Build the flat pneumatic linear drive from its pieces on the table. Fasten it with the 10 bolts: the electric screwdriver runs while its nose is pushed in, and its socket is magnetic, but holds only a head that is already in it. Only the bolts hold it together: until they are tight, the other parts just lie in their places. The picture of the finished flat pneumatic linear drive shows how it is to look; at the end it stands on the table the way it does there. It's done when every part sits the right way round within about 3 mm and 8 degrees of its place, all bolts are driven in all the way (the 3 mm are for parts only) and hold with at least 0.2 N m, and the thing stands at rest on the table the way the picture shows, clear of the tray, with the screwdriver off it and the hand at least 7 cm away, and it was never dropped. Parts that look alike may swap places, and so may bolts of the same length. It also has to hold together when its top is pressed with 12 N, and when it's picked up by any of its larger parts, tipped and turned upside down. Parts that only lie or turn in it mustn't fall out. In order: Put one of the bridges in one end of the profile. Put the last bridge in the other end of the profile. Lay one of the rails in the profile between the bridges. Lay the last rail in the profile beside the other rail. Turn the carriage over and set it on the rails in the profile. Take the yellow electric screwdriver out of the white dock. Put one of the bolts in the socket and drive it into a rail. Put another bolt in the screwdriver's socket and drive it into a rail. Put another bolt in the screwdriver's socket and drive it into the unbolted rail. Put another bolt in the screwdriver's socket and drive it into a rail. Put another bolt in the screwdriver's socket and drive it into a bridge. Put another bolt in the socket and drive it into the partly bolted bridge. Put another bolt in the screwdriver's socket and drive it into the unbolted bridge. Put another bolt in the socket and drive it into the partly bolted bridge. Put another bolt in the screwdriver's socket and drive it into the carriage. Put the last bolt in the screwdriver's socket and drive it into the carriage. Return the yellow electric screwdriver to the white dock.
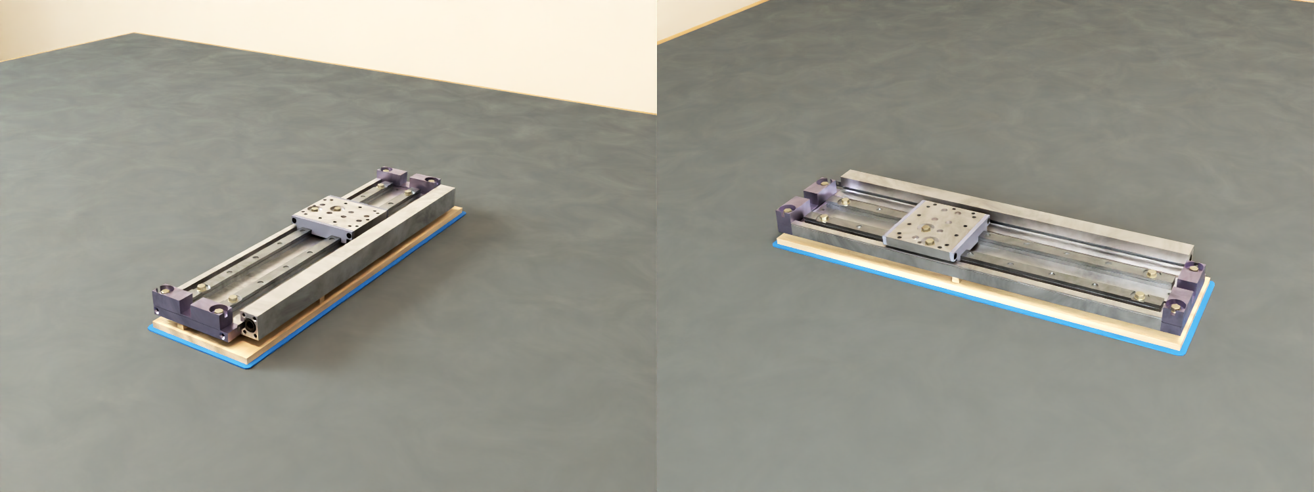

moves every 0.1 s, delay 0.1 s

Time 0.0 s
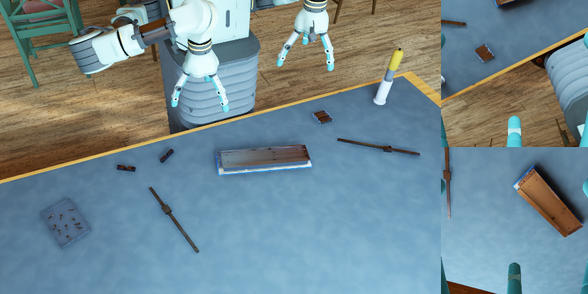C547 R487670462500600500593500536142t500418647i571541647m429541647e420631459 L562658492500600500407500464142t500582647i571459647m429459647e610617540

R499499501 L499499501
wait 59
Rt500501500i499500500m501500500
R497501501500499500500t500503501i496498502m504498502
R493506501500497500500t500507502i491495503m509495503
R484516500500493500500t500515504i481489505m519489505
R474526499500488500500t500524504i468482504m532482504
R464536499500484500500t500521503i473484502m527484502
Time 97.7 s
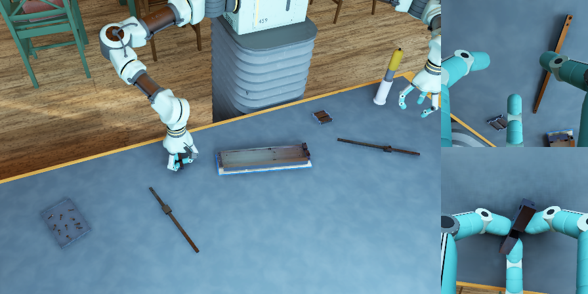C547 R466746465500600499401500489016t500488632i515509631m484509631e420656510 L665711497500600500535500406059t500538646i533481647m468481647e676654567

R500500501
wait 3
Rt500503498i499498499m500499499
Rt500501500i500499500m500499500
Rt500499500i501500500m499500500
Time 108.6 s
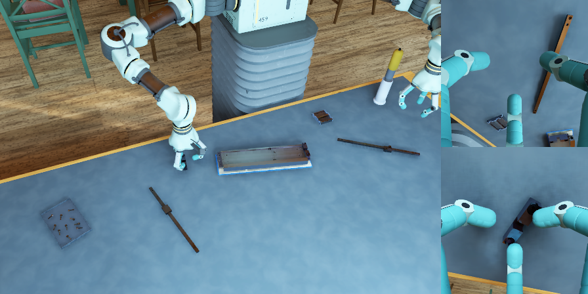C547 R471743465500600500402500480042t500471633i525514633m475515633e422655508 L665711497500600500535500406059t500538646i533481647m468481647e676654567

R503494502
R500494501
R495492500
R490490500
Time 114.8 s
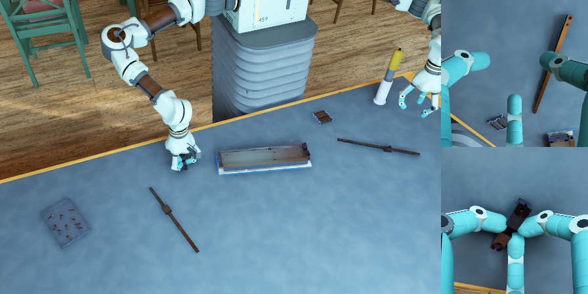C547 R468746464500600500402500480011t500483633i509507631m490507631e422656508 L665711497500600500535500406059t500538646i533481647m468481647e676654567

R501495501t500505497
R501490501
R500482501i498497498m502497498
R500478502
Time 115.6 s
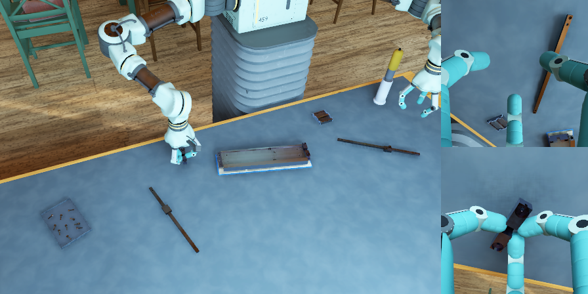C547 R468738464500600500402500480010t500483633i508507631m491507631e420654510 L665711497500600500535500406059t500538646i533481647m468481647e676654567

hold
hold
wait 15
R500495501
R501490501
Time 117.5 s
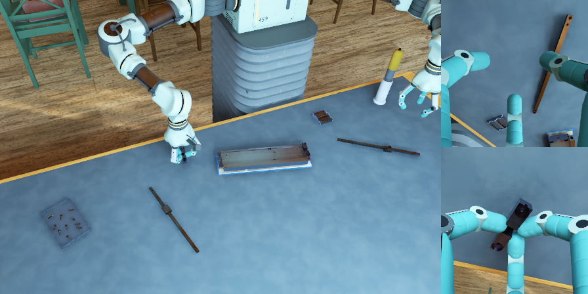C547 R468737464500600500402500480010t500483633i508507631m491507631e420654510 L665711497500600500535500406059t500538646i533481647m468481647e676654567

R505483501
R512480502499501499500
R523480502499502499500
R533483503500503498500e514495483
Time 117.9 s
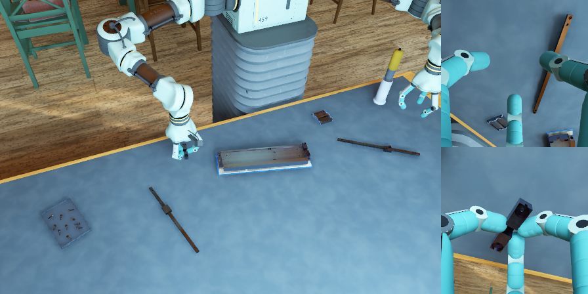C547 R471732465501600499402501481010t500483633i508507631m491507631e420653511 L665711497500600500535500406059t500538646i533481647m468481647e676654567

R544488504501503497500
R549494504501504497500
R548501505500504497500
R542505504500504497500
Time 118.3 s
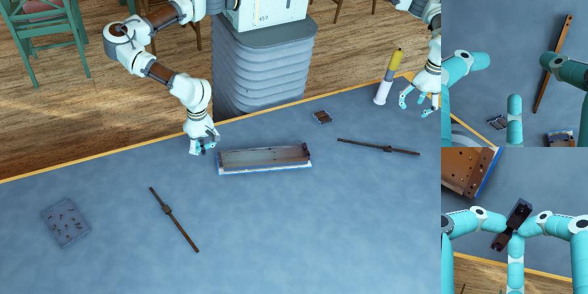C547 R486729466504600500401504485010t500483633i508507631m491507631e425652504 L665711497500600500535500406059t500538646i533481647m468481647e676653567

R531508503
R521511502500502498500
R511510501
R505508501
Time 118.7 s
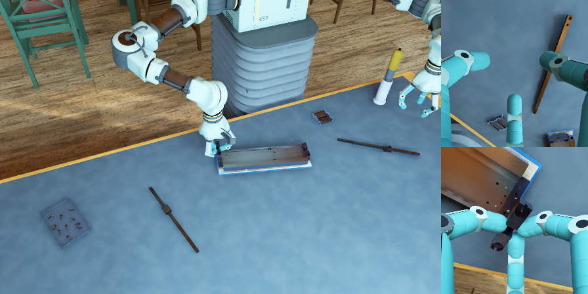C547 R498732466507600500401506489010t500483633i508507631m491507631e432655497 L665711497500600500535500406059t500538646i533481647m468481647e676653567

hold
hold
R499499500
hold
hold
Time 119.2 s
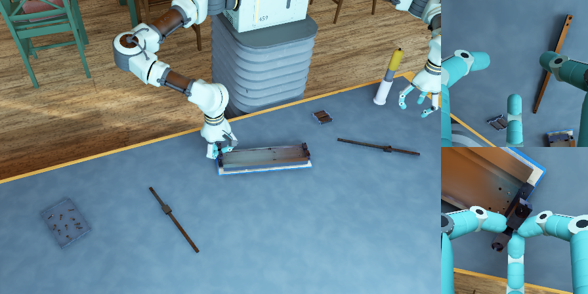C547 R498734466507600500401507489010t500483633i508507631m491507631e433656497 L665711497500600500535500406059t500538646i533481647m468481647e676653567

R500499501
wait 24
R500500501
R500503500
R500508500500500501500
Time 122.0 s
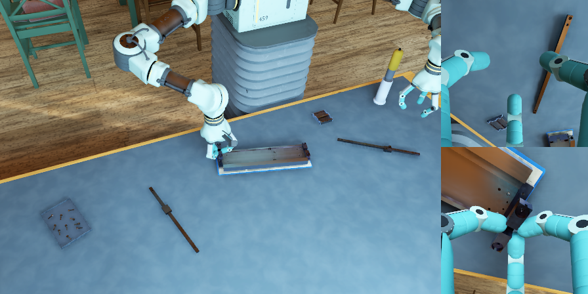C547 R498734466507600500401507489010t500483633i508507631m491507631e433656497 L665711497500600500535500406059t500538646i533481647m468481647e676653567

R499511499
R499512500
R499511500
R500508500500500500500
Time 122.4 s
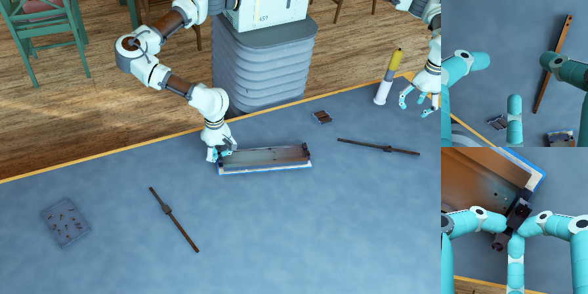C547 R498738465506600500401506489010t500483633i508507631m491507631e434658496 L665711497500600500535500406059t500538646i533481647m468481647e676653567

R500505501
R500502501
hold
hold
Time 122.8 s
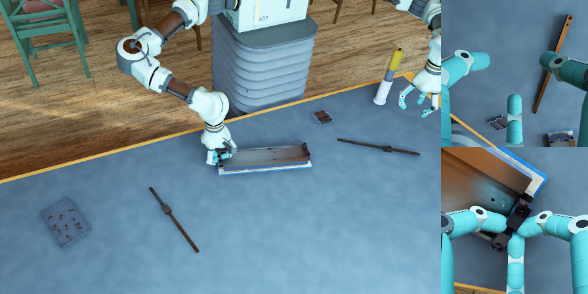C547 R498741465506600500401506489010t500483633i508507631m491507631e435659496 L665711497500600500535500406059t500538646i533481647m468481647e676653567

Rm502496498
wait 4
R500499501
R500500501
hold
R500500501
hold
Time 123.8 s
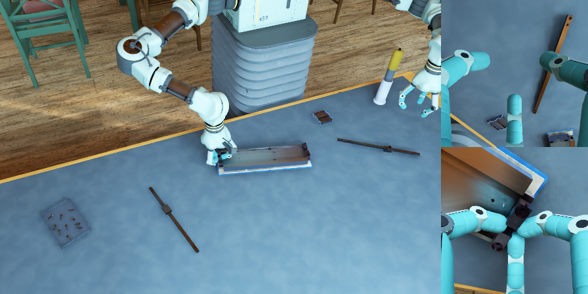C547 R498741465506600500401506489010t500483633i508507631m491507631e435659496 L665711497500600500535500406059t500538646i533481647m468481647e676653567

R500500501
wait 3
Rm501496498
hold
Re501507501
hold
hold
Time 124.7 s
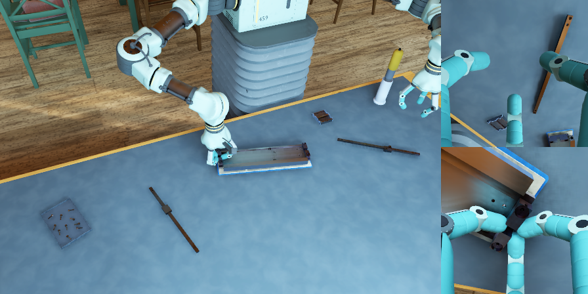C547 R498741465506600500401506489010t500483633i508507631m491507631e435660496 L665711497500600500535500406059t500538646i533481647m468481647e676653567

hold
hold
hold
hold
Ri499497499
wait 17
Rt500503498i500498499m501498499
Rt500499500i499500500m501500500
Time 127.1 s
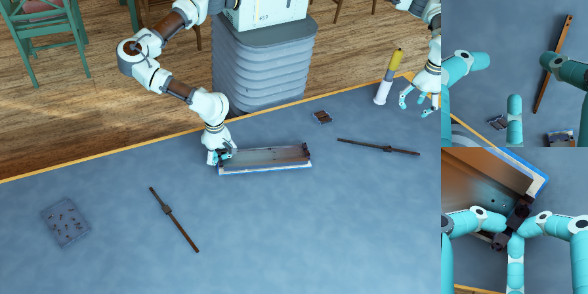C547 R498742466506600500401506489010t500483633i508507631m491507631e435661496 L665711497500600500535500406059t500538646i533481647m468481647e676653567

Rt500498500i501501500m499501500
Rt500497500i503502500m497502500
Rt500496500i504502500m496502500
Ri504502500m496502500
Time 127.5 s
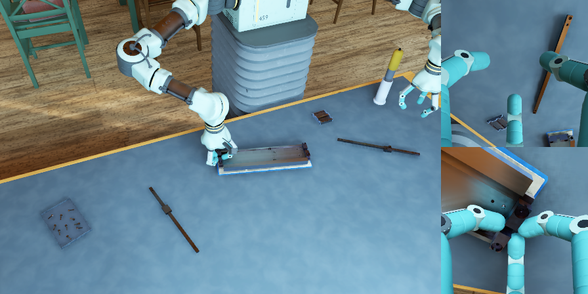C547 R498742465506600500401506489014t500480633i509508631m489508631e435661496 L665711497500600500535500406059t500538646i533481647m468481647e676653567

Rt500501500i506502501m495502501
Rt500502500m496501501
Ri504500501
R499498501m498500501
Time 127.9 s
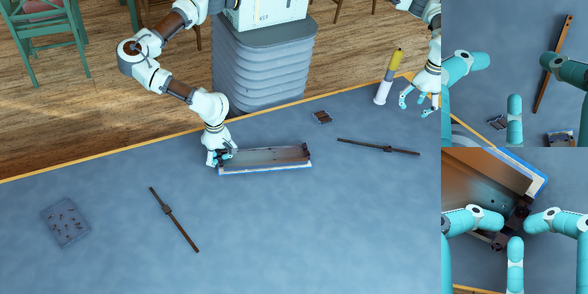C547 R498742465506600500401506489022t500480633i515510632m484510632e435661496 L665711497500600500535500406059t500538646i533481647m468481647e676653567

R499494501t500498500i504501501m497501501
R500490502500500501500
R500485502500500502500t500492500i507504501m493504500
R500482502500500504500i506504500
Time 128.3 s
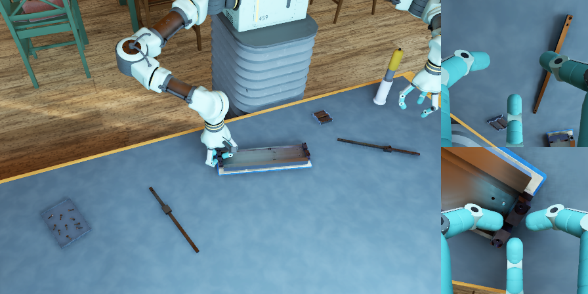C547 R498740465506600500401505489027t500478633i519511632m481511633e434660497 L665711497500600500535500406059t500538646i533481647m468481647e676653567

R500482501500500504500t500494500i505503500m494503500
R501485501500500504500t500496500i505503500m495502500
R500490501
Ri502501500
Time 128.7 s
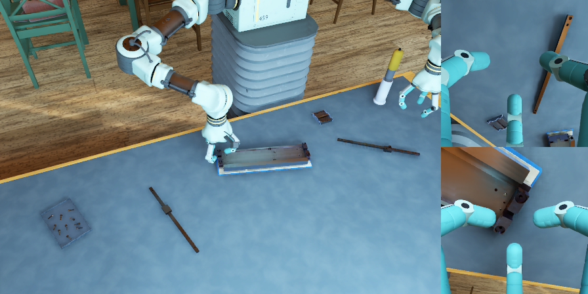C547 R498734466501600500401501489043t500470633i526515633m474515633e435657495 L665711497500600500535500406059t500538646i533481647m468481647e676653567

hold
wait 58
Rt500498501i501501501m499501501
Rt500489509i510506509m490506509
Rt500473514i526515515m475515515
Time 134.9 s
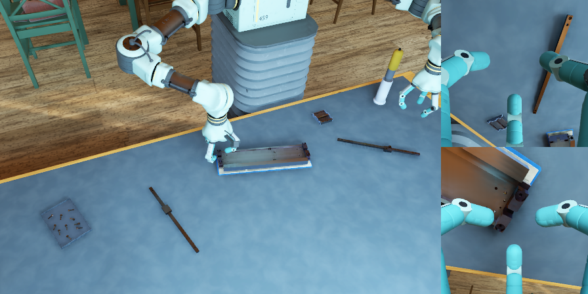C547 R498733466500600500401500489048t500468634i528516634m472516634e436657495 L665711497500600500535500406059t500538646i533481647m468481647e676653567

Rt500463512i533519512m467519512
Rt500463504i529516505m471517505
Ri520511499m480512499
Rt500488498
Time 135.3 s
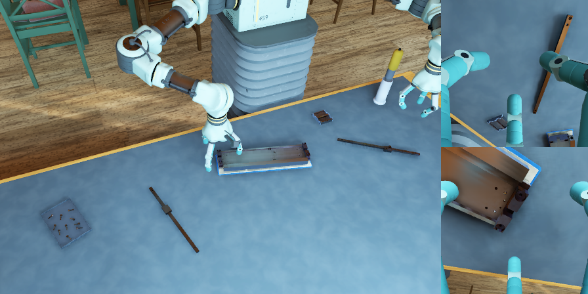C547 R498733466500600500401500489132t500425648i564537648m436537648e436657495 L665711497500600500535500406059t500538646i533481647m468481647e676653567

Rt500496499
hold
hold
Rt500502500i499500500m501499500
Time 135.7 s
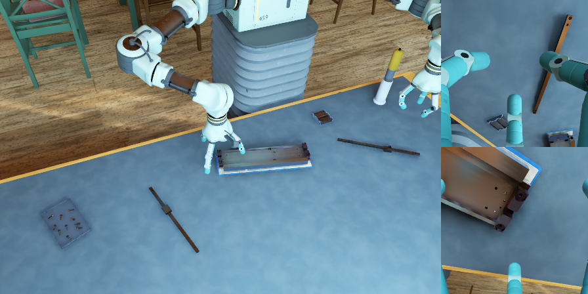C547 R498733466500600500401500489142t500418646i570541647m430541647e436657495 L665711497500600500535500406059t500538646i533481647m468481647e676653567

R497498497500498500500
R492498491500497500500t500505500i497498500m504498500
R485497482500494500500t500505500i496498500m504498500
R478497474500492500500t500508500i493496500m507496500
R472497465499489500500t500507500i498498500m502499500
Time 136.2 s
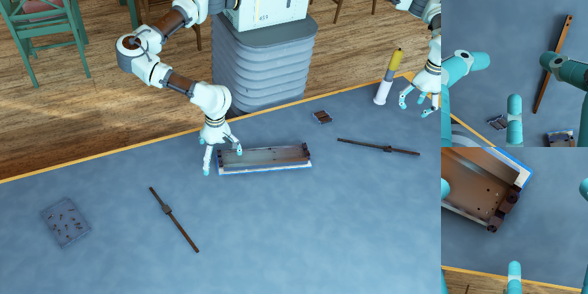C547 R495733462500600500401500485138t500423647i567539647m434538647e435656495 L665711497500600500535500406059t500538646i533481647m468481647e676653567

R467497460499488500500t500506502i492495502m509495502
R465497457499487500500t500514503i479488503m521488503
R464496456500487500500t500517502i475486502m525485502
R465496457500486500500t500523500i470483498m530483498
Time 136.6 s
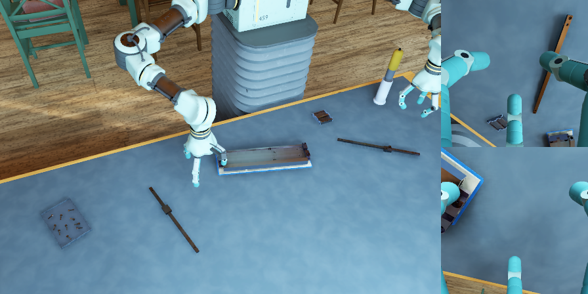C547 R484733448500600500404500471113t500434649i556532649m445532649e434655496 L665711497500600500535500406059t500538646i533481647m468481647e676653567

R465495458500486500500t500520497i476486495m524486494
R465496458499486500500t500528492i473484488m527485488
R465496458499486500500t500524492i480488489m520488489
R468496461499488500500t500498500i512507502m488507503
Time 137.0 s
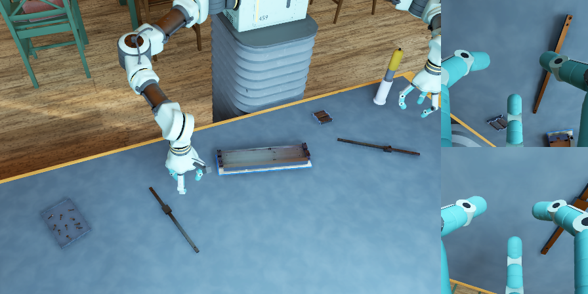C547 R471732432501600500411501455041t500464646i522512644m479512643e439654493 L665711497500600500535500406059t500538646i533481647m468481647e676653567

R472495466499489501500t500490504i518511507m482511507
R479496475499492501500m483510506
R486497484499494501500
R493498493
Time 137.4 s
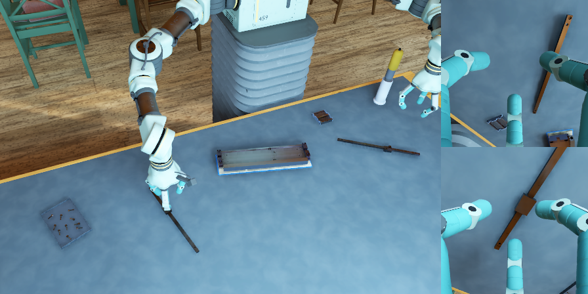C547 R460731419501600500418501443054t500464646i530518646m470517646e448655487 L665711497500600500535500406059t500538646i533481647m468481647e676653567

hold
hold
hold
hold
hold
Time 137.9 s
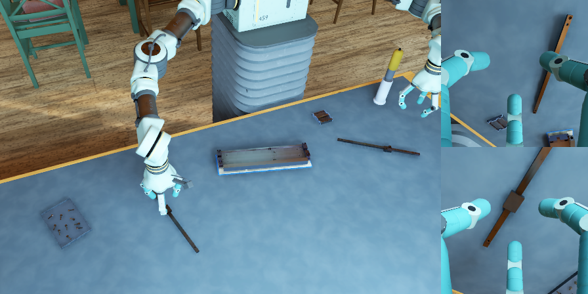C547 R458731417500600500419500441058t500463647i532519647m468519646e450655486 L665711497500600500535500406059t500538646i533481647m468481647e676653567

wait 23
R500499501t500502500i498499500m502499500
R500502501t500504499i494497499m505497499
R501507502t500510497i487493496m512493496
R501514502t500516495i480488492m520488493
R501519502t500516495i481489492m519489492
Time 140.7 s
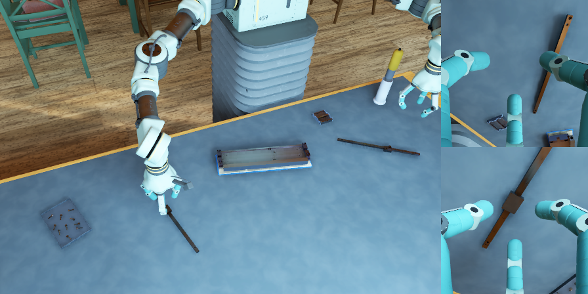C547 R458732417500600500419500441045t500468645i526515645m474516645e451656485 L665711497500600500535500406059t500538646i533481647m468481647e676653567

R501520502t500515496i484490493m516490493
R501516502t500491505i512507507m488507507
R501510503m484509509
R501505502
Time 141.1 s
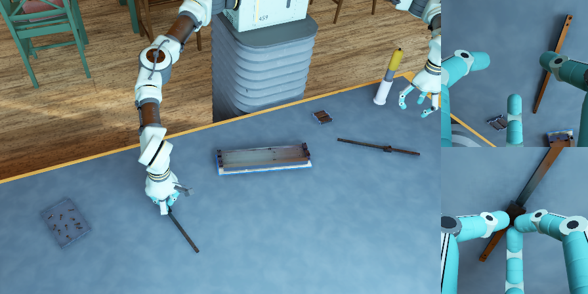C547 R459739417500600500419500441011t500483642i510506640m490506640e453660485 L665711497500600500535500406059t500538646i533481647m468481647e676653567

hold
R500500502t500500499
Rt500501499
Rt500506500i496497500m504498500
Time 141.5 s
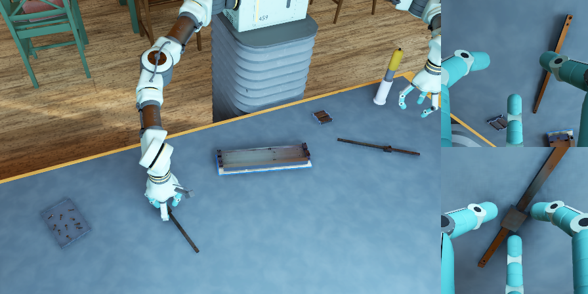C547 R459741417500600500419500441040t500471647i524514647m476514647e453662485 L665711497500600500535500406059t500538646i533481647m468481647e676653567

Rt500504501i495497500m505497500
Rt500504501i495497500m505497500
Rt500505500i495497500m505497500
Rt500506500i495497500m505497500
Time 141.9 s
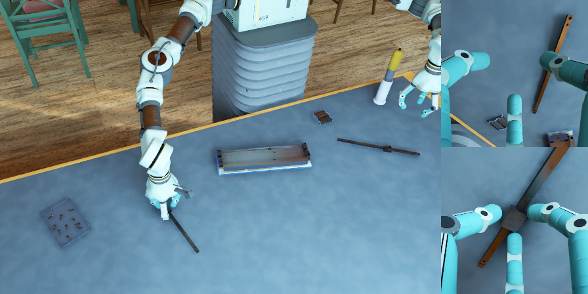C547 R459741417500600500419500441031t500476647i520512647m480512647e453662485 L665711497500600500535500406059t500538646i533481647m468481647e676653567

Rt500506500i499500500m501499500
Rt500505500
Rt500501499i497498498m504498498
Rt500508496i486492494m514492494
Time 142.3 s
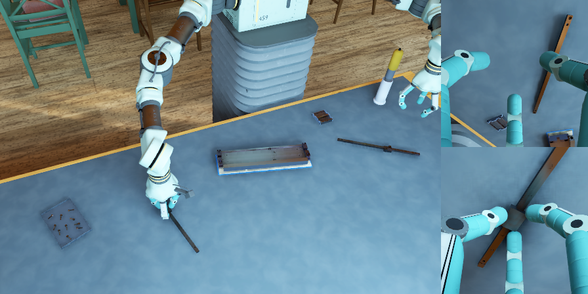C547 R459741417500600500419500441025t500483647i519511647m481511648e453662485 L665711497500600500535500406059t500538646i533481647m468481647e676653567

Rt500506497i489493495m511494495
Rt500504498i491496496m509496496
Rt500501499i493497497
Rt500501499i492497496m509497496
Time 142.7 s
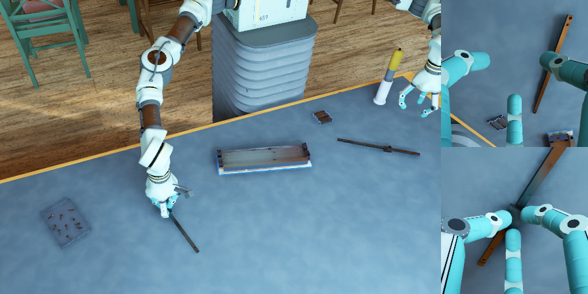C547 R459741417500600499419499441015t500488644i516507646m484507646e453661485 L665711497500600500535500406059t500538646i533481647m468481647e676653567

Rt500502499i491496496
Rt500503499i489496495m511496495
Rt500504499i488495495m512495495
Rt500505498i487495494m513495494
Rt500506497i486494493m514494493
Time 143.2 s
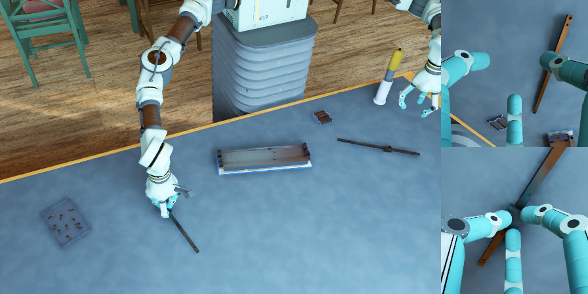C547 R459741417500600499419499441015t500488644i516507646m484507646e453661485 L665711497500600500535500406059t500538646i533481647m468481647e676653567

Ri485493492m515493492
Rt500507496m516493491
Rt500508496i483492491m517492491
R501498502t500509495i482492490m518492490
R501495503t500510495i481491489m519491489
R501488503t500511494i480490488m520491488
R501479503i479490488m521490488
R501475503t500512493i478490487m522490487
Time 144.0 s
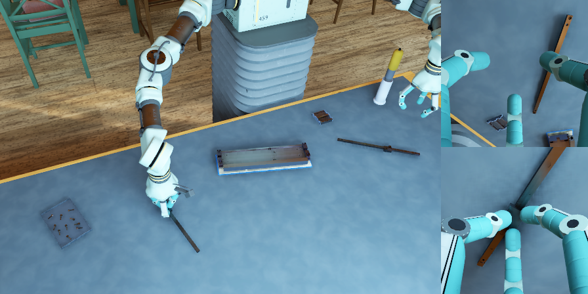C547 R459740417500600500419500441015t500488645i516507646m484507646e453661485 L665711497500600500535500406059t500538646i533481647m468481647e676653567

R500478502t500513493i477489486m523489486
R500486502t500514492i476489485m524489485
Rt500515491i475488484m525488484
Rt500516491i475488483m525488483
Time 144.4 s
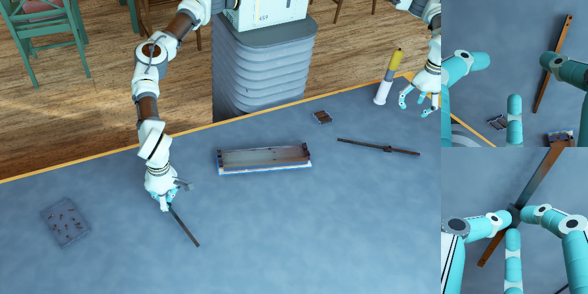C547 R459733417500600499419500441014t500488645i516507646m485506646e450656486 L665711497500600500535500406059t500538646i533481647m468481647e676653567

Ri474488483m526488483
hold
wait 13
R501494502
R501489502500501500500
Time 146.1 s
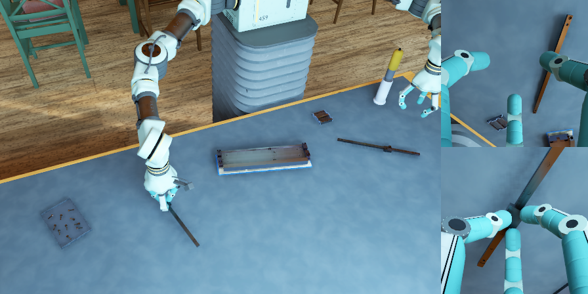C547 R459733417500600500419500441014t500488645i516507646m485507646e450656486 L665711497500600500535500406059t500538646i533481647m468481647e676653567

R505483505500504500500
R512480509499508500500
R522482515499515500500
R532486521500522500500
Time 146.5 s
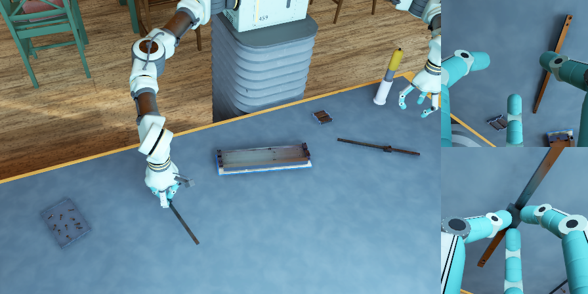C547 R461728418500600500417500445014t500488645i516507646m485507646e448654487 L665711497500600500535500406059t500538646i533481647m468481647e676653567

R539493524500527499500
R543497525500529499500
R544498526500531500500
R546497526500532500500
